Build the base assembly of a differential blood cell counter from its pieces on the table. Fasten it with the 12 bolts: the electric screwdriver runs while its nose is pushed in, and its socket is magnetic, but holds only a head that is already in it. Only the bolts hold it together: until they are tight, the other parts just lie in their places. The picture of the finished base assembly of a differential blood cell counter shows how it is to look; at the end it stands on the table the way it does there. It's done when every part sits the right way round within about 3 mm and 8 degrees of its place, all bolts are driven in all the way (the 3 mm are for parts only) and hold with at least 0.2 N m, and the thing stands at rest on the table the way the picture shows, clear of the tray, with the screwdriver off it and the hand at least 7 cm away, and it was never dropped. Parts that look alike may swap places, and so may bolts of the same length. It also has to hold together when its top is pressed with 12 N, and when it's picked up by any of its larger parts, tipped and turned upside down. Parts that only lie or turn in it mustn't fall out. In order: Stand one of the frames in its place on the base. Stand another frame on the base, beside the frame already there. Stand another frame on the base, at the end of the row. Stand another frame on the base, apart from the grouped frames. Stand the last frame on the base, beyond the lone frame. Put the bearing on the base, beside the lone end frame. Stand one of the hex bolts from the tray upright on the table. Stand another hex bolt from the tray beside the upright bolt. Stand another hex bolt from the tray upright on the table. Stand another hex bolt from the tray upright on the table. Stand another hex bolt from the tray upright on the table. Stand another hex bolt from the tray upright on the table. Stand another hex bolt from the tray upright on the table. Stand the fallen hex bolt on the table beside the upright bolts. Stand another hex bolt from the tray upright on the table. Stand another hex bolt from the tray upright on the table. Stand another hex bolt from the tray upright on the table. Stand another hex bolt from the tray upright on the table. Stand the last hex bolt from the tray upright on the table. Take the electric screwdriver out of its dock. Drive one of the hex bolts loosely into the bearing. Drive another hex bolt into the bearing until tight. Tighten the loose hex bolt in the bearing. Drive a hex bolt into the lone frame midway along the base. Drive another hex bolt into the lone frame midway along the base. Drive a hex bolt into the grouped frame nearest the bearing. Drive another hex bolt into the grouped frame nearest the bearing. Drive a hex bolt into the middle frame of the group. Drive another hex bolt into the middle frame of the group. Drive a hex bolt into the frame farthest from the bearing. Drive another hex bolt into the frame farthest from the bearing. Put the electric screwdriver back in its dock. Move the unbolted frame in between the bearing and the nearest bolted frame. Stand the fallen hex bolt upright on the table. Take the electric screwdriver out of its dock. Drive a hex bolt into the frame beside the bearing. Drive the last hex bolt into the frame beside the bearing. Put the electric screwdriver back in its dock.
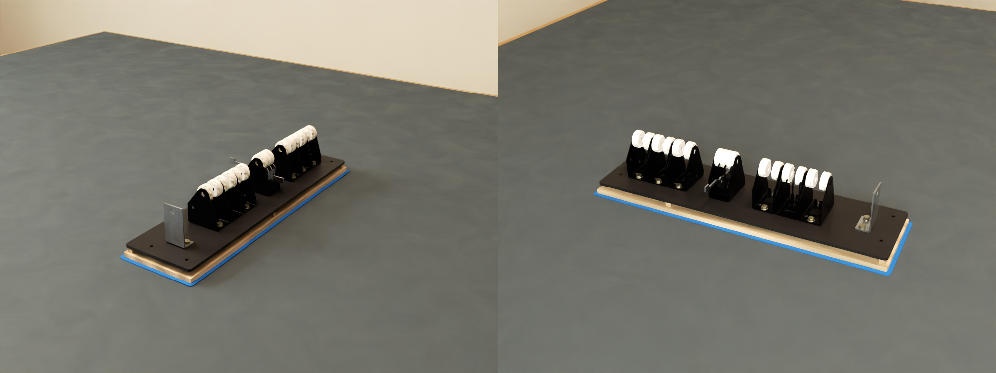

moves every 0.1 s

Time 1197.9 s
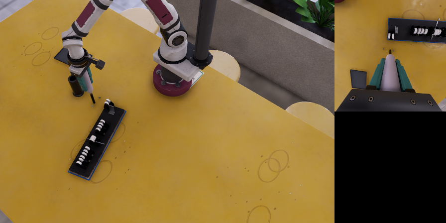C559 R425745430497600502461501408029

R500500500500485500500
R500500500500476500500
R500499500500473500500
R500499500500479500500
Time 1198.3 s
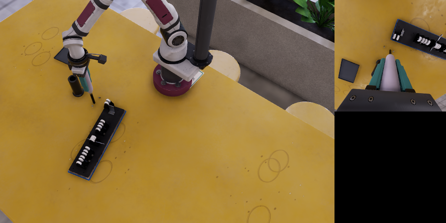C559 R425746430497600501492501400029

R500499500500489500500
hold
hold
hold
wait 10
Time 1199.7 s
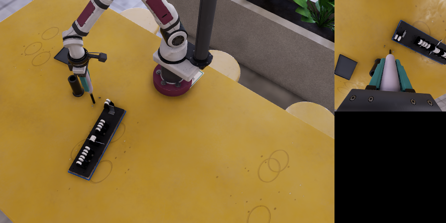C559 R425746430497600501497501400029

hold
hold
hold
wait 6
R500500500
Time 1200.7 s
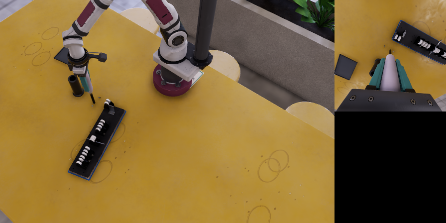C559 R425746430497600501497501400029

R500501500
hold
hold
hold
hold
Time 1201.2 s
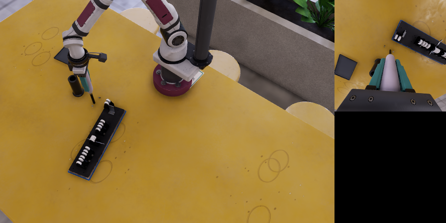C559 R425746430497600501497501400029

hold
hold
hold
hold
